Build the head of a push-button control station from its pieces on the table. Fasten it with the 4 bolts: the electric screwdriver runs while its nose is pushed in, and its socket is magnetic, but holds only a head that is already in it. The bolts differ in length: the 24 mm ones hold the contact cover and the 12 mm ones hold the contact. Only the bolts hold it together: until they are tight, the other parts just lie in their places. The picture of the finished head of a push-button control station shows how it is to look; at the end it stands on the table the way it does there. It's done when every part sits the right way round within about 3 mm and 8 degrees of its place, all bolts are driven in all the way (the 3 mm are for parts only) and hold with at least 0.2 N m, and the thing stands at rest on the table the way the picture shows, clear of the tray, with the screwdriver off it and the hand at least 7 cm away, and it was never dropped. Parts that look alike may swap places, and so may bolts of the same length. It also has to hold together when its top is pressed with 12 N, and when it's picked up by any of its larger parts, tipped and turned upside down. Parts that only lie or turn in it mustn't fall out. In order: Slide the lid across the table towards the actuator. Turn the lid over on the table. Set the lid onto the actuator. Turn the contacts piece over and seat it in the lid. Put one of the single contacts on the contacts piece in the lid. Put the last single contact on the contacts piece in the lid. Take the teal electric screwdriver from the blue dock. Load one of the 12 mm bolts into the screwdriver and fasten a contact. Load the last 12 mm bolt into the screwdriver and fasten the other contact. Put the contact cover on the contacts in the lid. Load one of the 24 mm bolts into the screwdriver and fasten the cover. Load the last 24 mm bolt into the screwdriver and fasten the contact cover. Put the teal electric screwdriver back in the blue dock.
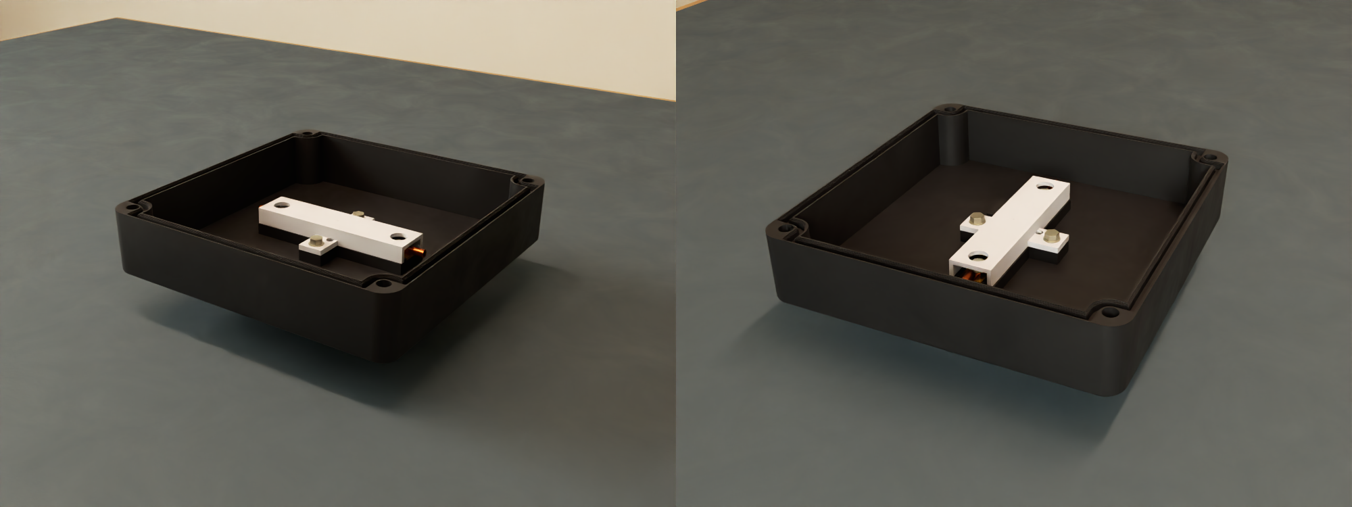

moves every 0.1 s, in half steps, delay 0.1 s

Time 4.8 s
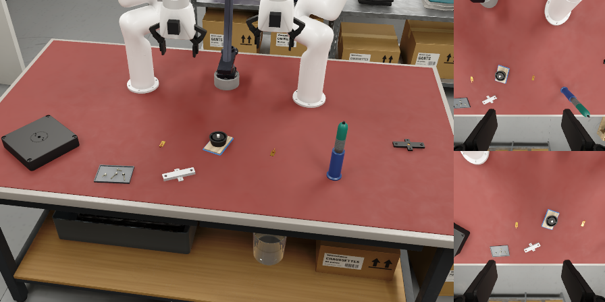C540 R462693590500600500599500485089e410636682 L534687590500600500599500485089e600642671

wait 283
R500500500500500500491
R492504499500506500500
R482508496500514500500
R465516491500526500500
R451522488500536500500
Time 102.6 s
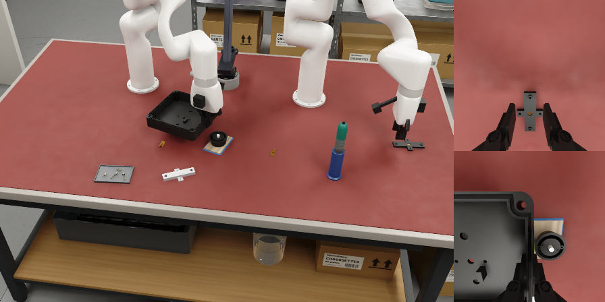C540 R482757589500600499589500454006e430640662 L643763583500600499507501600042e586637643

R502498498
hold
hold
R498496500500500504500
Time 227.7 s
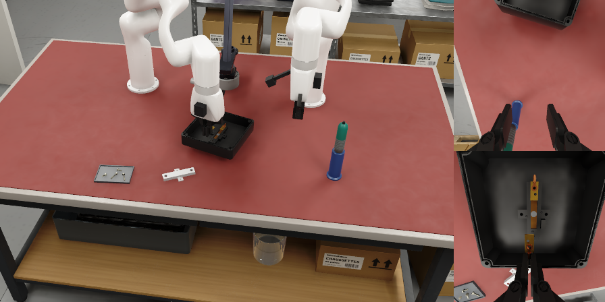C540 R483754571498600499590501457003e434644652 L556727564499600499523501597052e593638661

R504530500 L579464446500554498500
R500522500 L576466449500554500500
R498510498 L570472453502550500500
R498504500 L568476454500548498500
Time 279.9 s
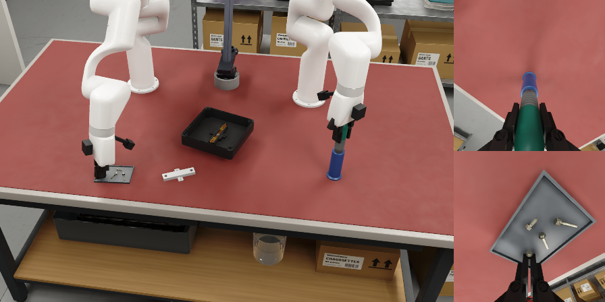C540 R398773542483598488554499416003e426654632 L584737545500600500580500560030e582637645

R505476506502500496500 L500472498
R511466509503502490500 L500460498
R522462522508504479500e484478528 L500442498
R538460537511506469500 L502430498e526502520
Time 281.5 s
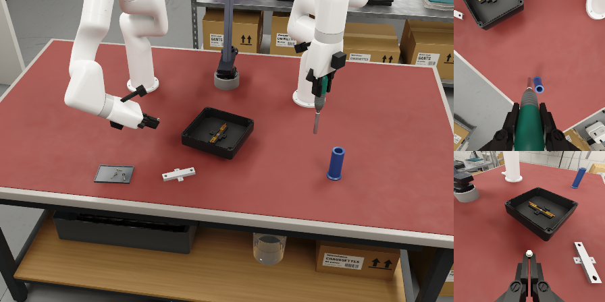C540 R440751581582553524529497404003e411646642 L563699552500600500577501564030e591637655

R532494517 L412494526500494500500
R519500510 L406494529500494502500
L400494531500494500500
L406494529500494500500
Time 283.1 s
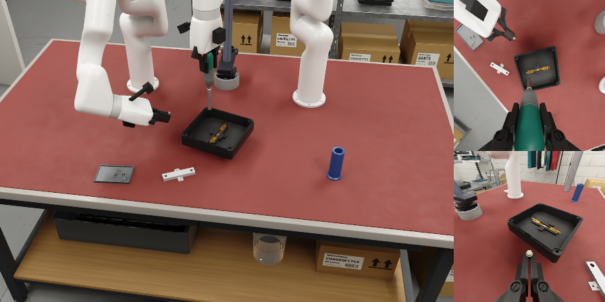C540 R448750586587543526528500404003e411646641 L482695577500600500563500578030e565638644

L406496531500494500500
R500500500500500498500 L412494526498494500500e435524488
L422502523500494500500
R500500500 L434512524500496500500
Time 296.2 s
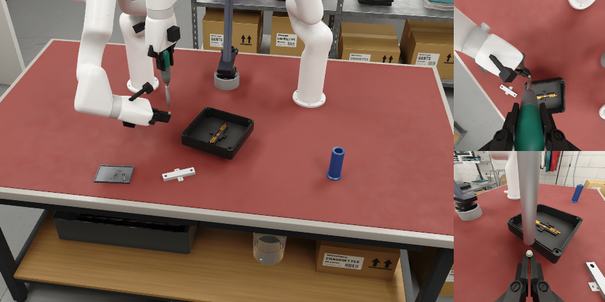C540 R448750586587542526528500404003e411646641 L451700587500600500557500582030e543646639

L500522500
L500524498
L500518498
L500512500
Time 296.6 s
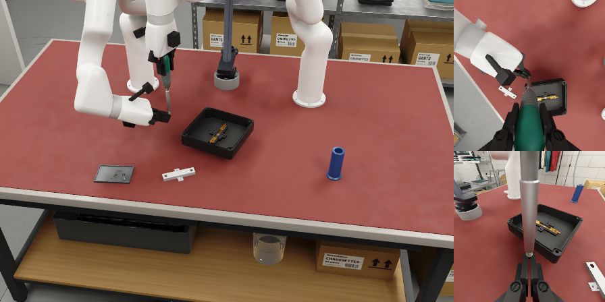C540 R448750586587542526528500404003e411646641 L451704587500600500557500582030e544646639

L500506500
R500498500
hold
hold
L500502500
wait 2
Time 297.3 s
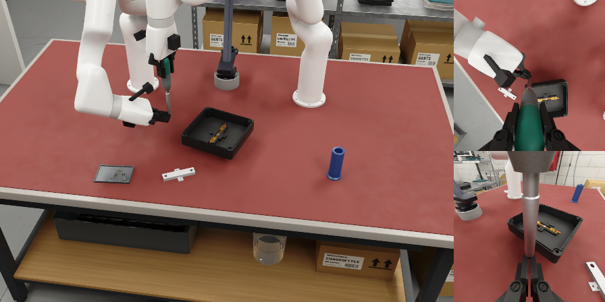C540 R448750586587542526528500404003e411646641 L451706587500600500557500582030e544646639

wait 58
L502502500498498500500
L504500502498488500500
L506500503500486500500
L504500502500504500500
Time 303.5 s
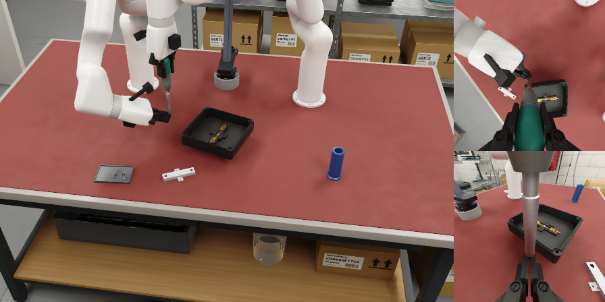C540 R448750586587542526528500404003e411646641 L451706587499600499554501584030e544646639

L500500500500516500500
L496496500500500498500
L496496498502486498500
L498496498500502500500
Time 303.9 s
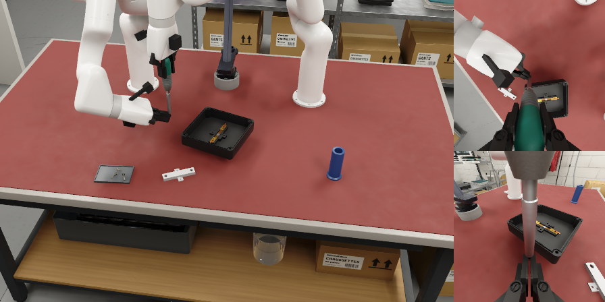C540 R448749586587542526528500404003e411646641 L452706587499600499555501584030e545646639

L500496500500526500500
L500496502500548500500
L500498500500560500500
L500496500502568500500
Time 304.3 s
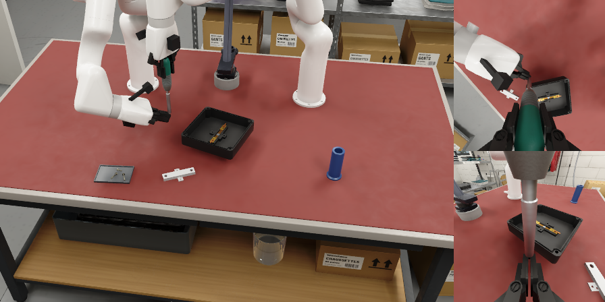C540 R448749586587542526528500404003e411646641 L451706587500600499568501574030e545646639

L500496500500572500500
L500496502500574500500
L500496500500574500500
L500498500500574500500
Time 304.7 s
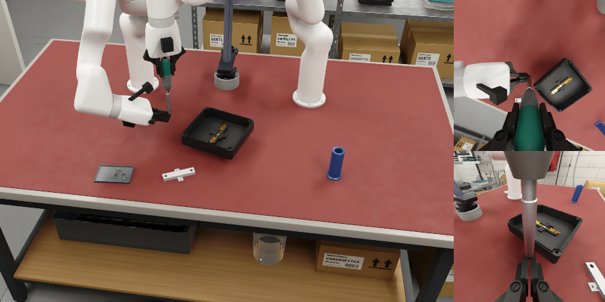C540 R448749586587542526528500404003e411646641 L451706587499600500596501529030e545646638

L500498500500566500500
L500498500500536500500
hold
hold
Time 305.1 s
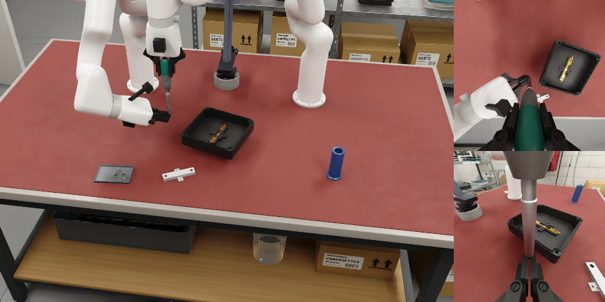C540 R448750586587542526528500404003e411646641 L451706587499600500599501486030e546645637

L500496502500500498500
hold
hold
hold
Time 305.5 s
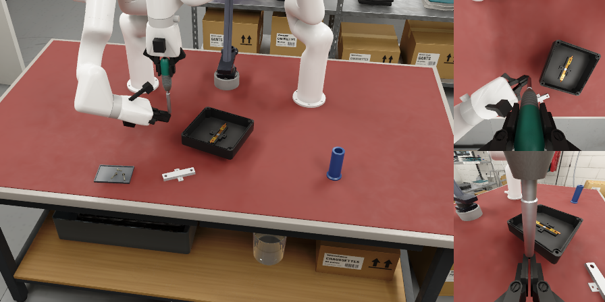C540 R448750586587542526528500404003e411646641 L451706587500600500599500485030e546646637

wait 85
R500502500500500502514
R500502500500500502506
hold
L500500500
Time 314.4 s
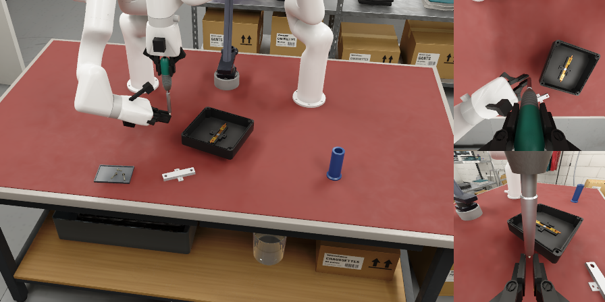C540 R448750586587543526528500404015e411646641 L451706587500600500599500485030e546646637

R498500498
R496500498
R481500494
R463500487
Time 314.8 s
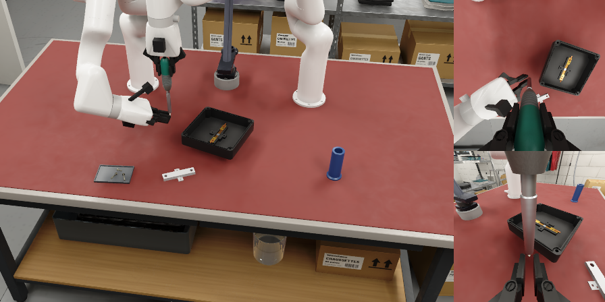C540 R447750586587543526529500404012e411646641 L452706587500600500599500485030e546646637

R450500485 L502498500
R457500488 L506496499
R471500493e499508486 L516496503
L529496505
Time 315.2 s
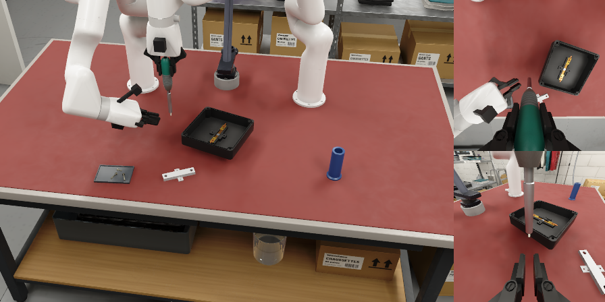C540 R438750583587543526528500404012e409648639 L452706587500600500599500485030e546645637

R498500498 L547498508500500502500
L567500512
L584504514
L588508518
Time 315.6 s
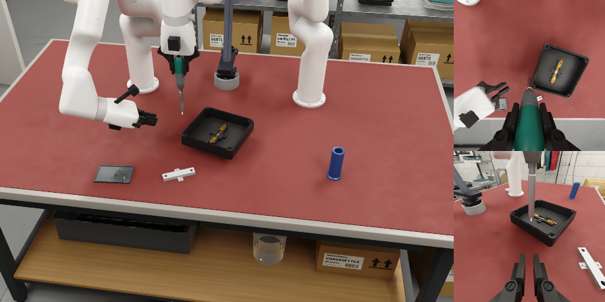C540 R437750583587543526528500404012e409649637 L464706589499600500599501485030e555641641

L592510516
L592510514
L585516512
L571522511e559498525
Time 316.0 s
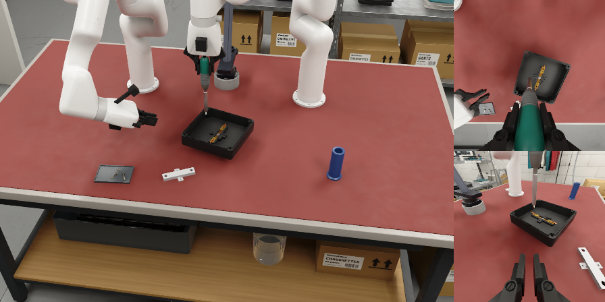C540 R437750583587543526528500404012e409649637 L484709593499600500599501485030e572637650

L557530511
L543536506
L529540505
L514536501
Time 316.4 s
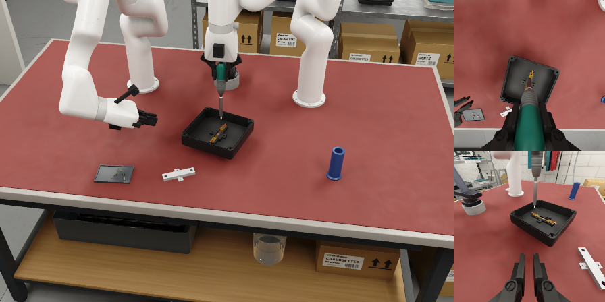C540 R437750583587543526528500404012e409649637 L495716595499600500599501485030e582636654

L502526500
L500518500
L500510500
hold
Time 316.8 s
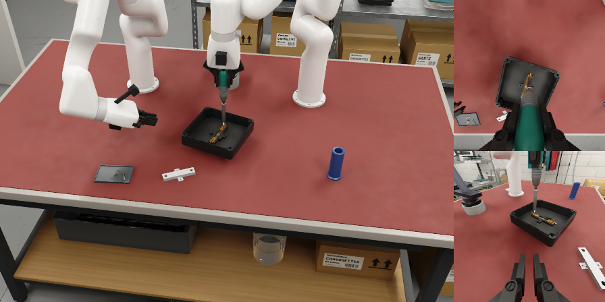C540 R437750583587543526528500404012e409649637 L496721595499600500599501485030e582636654

hold
hold
hold
hold
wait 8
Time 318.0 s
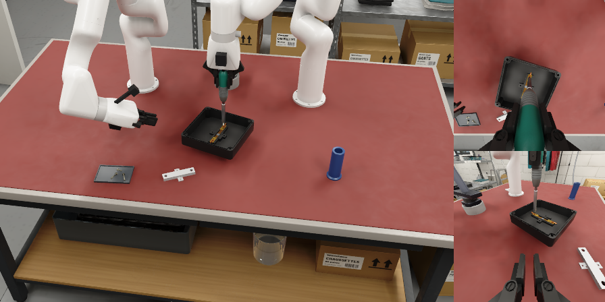C540 R437750583587543526528500404012e409649637 L496722595499600500599501485030e582636654

hold
hold
hold
hold
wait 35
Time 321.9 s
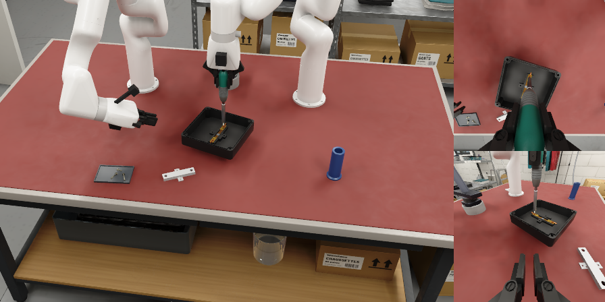C540 R437750583587543526528500404012e409649637 L496722595499600500599501485030e582636654

hold
hold
hold
hold
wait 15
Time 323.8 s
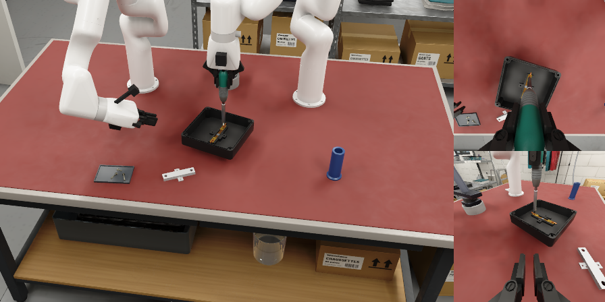C540 R437750583587543526528500404012e409649637 L496722595499600500599501485030e582636654

hold
hold
hold
hold
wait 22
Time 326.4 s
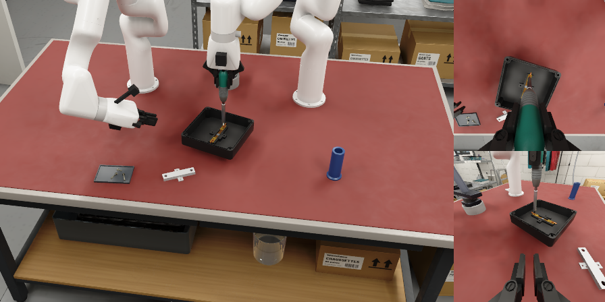C540 R437750583587543526528500404012e409649637 L496722595499600500599501485030e582636654

hold
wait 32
R502500500500500500488
R508500499504502504500 L500500500
R520500498511504511500 L500502502498500500500
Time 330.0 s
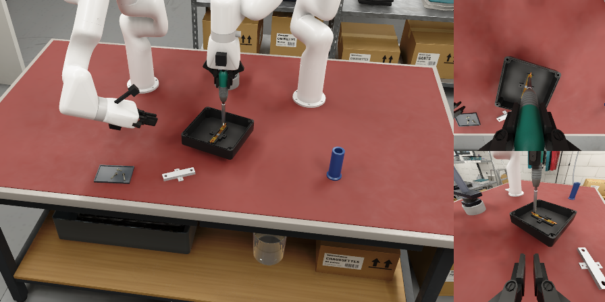C540 R437750583587543526528500404012e409649637 L496722595499600500599501485030e582636654

R538500496520506524500 L500504502
R556500495532508537500 L500504502
R574498493541512548500
R590498492546518560500 L500504500
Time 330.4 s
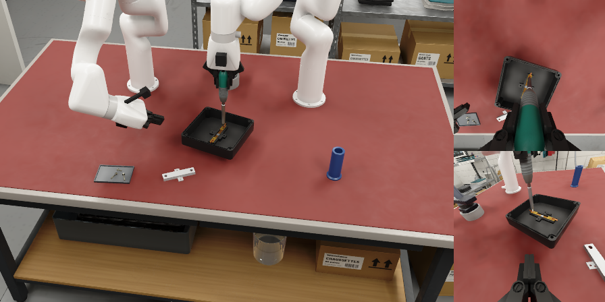C540 R444750582580552529523519404000e413646641 L496723595499600499599501485030e582636655

R598496491546522566500
R600496491546524568500 L500502500
R597496489540526569500
R593498489537526569500
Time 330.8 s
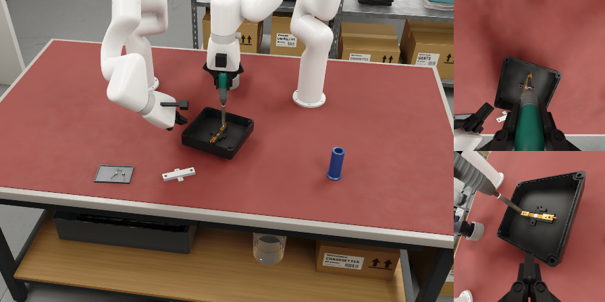C540 R464749580556572541491555417000e423645643 L496723595499600499599501485030e582636654

R584502492530526564500
R578510499525524558500
R565524506520518546500
R545534510513512533500
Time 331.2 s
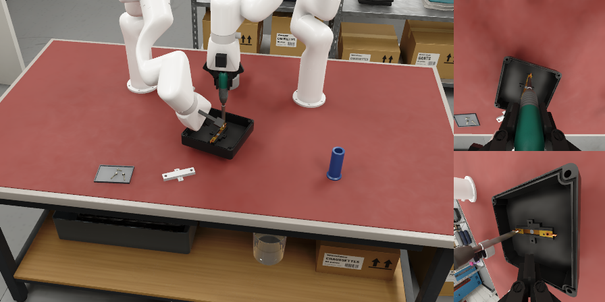C540 R483750579528581552449558436000e435652637 L496723595499600499599501485030e582636654

R527538512508508519500e533524489
R515536515
R503528510
R501520508
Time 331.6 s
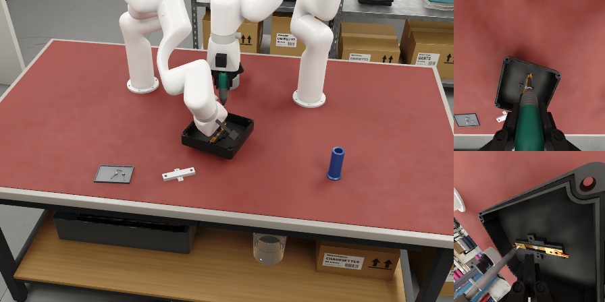C540 R490757581518581556437553444000e442658634 L496723595499600499599501485030e582636654

R503512506
R500510502
R498510500
R500510498
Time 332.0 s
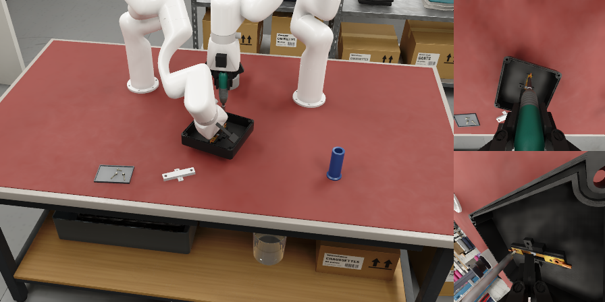C540 R490761583518581556437553444000e442658633 L496723595499600499599501485030e582636654

R500510500
R500508500
R500508502 L500502500
hold
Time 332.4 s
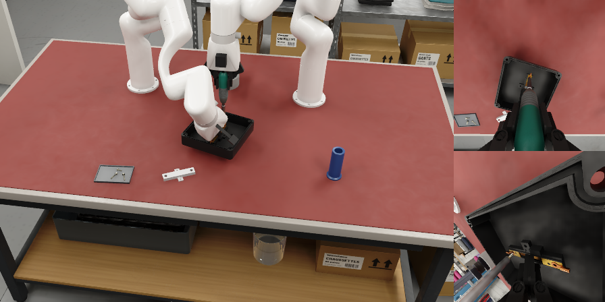C540 R490762582519581556437553444000e442659633 L496723595499600499599501485030e582636654

hold
hold
hold
hold
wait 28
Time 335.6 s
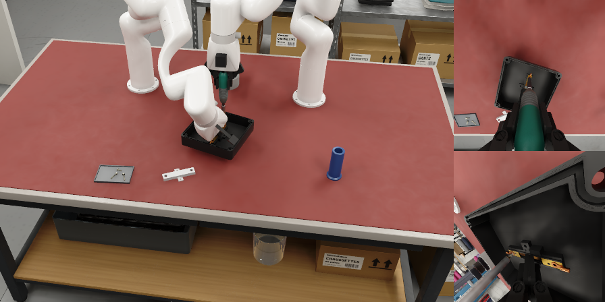C540 R490762582519581556437553444000e442659633 L496723595499600499599501485030e582636654

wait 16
L502500502
L504500502
L504500502
L502496502
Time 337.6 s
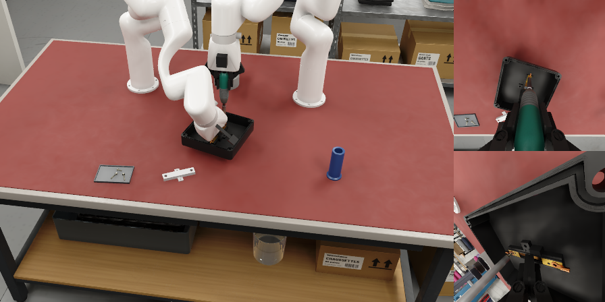C540 R490762582519581556437553444000e442658633 L497724595499600499599501485030e582636655

hold
hold
L498498498
L498500496
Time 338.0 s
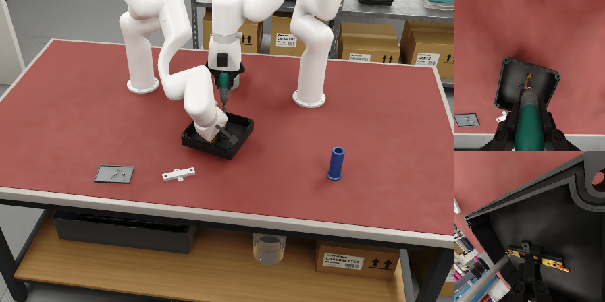C540 R490762582519581556437553444000e442659633 L497723595499600499599501485030e583636655

L498500498
hold
hold
hold
hold
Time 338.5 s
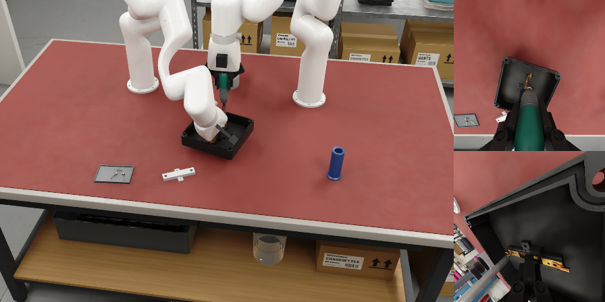C540 R490762582519581556437553444000e442659633 L496724595499600499599501485030e582636655

hold
hold
hold
hold
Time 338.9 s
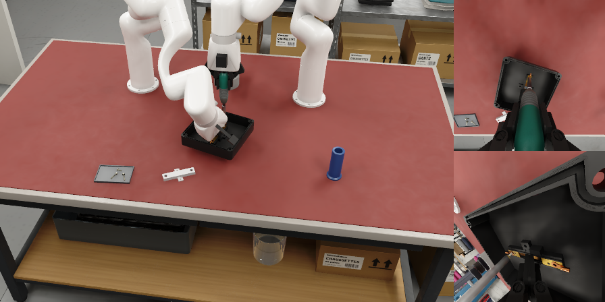C540 R490762582519581556437553444000e442659633 L496724595499600499599501485030e582636655

hold
L500500500
L500502498
hold
L500500500
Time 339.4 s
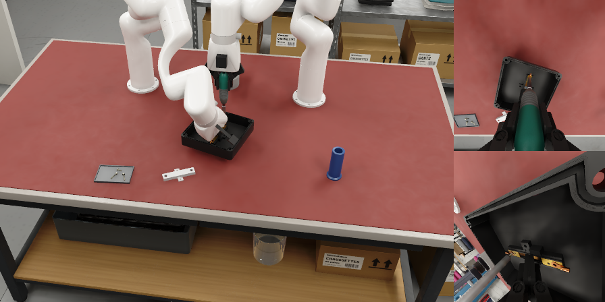C540 R490762582519581556437553444000e442659633 L496724595499600499599501485030e582636654

hold
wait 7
L500502500
L500508500
L500512500
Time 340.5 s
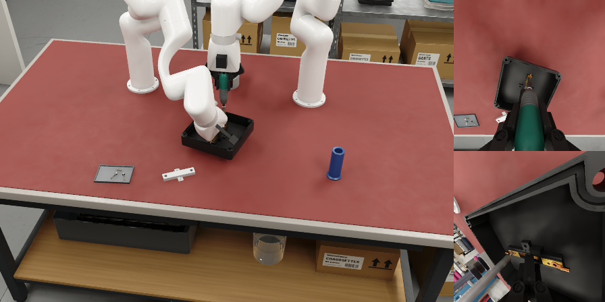C540 R490762582519581556437553444000e442659633 L496724595499600499599501485030e582636654

L500512500
L502514500
L502514500
hold
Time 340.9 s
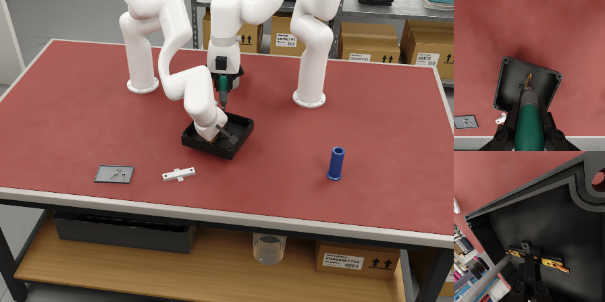C540 R490762582519581556437553444000e442659633 L496726595500600499599500485030e581636654

hold
L502512502
hold
hold
